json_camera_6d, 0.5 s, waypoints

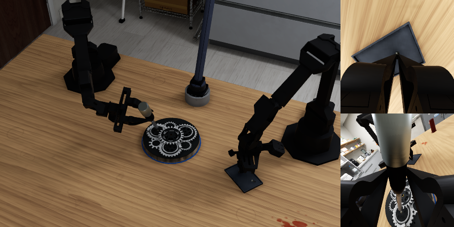R -71 6 1539, 98 20 -2, -20 94 -28, 29. L 244 192 1569, -6 72 69, 3 -69 72, 2. Camera 1231, -1 -73 -68
{"right": {"position": [-0.071, 0.006, 1.539], "rotation": [0.040, -0.273, -0.961, -0.201, 0.940, -0.275], "gripper": 0.029}, "left": {"position": [0.244, 0.192, 1.569], "rotation": [-0.997, -0.069, -0.021, 0.032, -0.690, 0.724], "gripper": 0.002}}

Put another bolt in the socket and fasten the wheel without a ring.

{"right": {"position": [-0.071, 0.006, 1.539], "rotation": [0.040, -0.273, -0.961, -0.201, 0.940, -0.275], "gripper": 0.025}, "left": {"position": [0.244, 0.175, 1.551], "rotation": [-0.999, -0.048, -0.015, 0.022, -0.693, 0.721], "gripper": 0.000}}
